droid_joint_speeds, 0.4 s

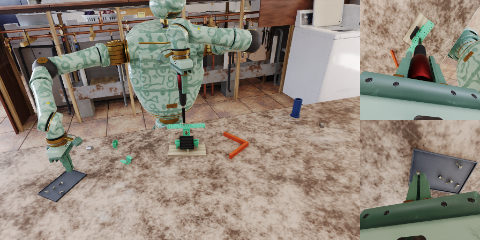R joints 102 70 -114 88 -109 77 -83, 481 -467 802, 0 4 -100, 98 -21 -1, 3. L joints 111 14 -79 102 147 -126 -124, 421 7 1049, 1 1 -100, -98 -18 -1, 35. Torso joints 258. Base. Camera 1264 -163 1392, -86 16 -49, 21 98 -5

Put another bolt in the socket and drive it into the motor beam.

[-0.03, 0.11, 0.29, 0.20, 0.64, 0.01, -0.22, 0.96, 0.00, 0.00, 0.00, 0.00, 0.00, 0.00, 0.00, 0.99, 0.000, 0.000, 0.000, 0.000]
